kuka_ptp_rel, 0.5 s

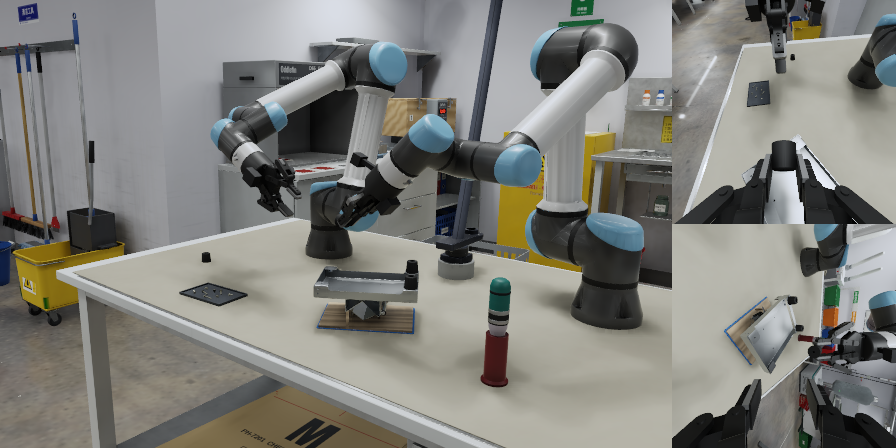R joints -20 -12 126 86 37 -33, 445 -210 247, 0 84 -54, 0 54 84, 48. L joints 17 4 119 140 46 -70, 450 -18 236, -1 -72 -69, -100 6 -5, 25. Camera 1437 778 503, -74 -63 -22, -65 76 0

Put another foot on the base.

R: PTP_REL {A1 -10.04, A2 -0.01, A3 -2.15, A4 0.29, A5 15.52, A6 -4.66}
L: PTP_REL {A1 7.86, A2 4.82, A3 -12.16, A4 -11.92, A5 21.08, A6 0.11}
L: GRIP(0.0)
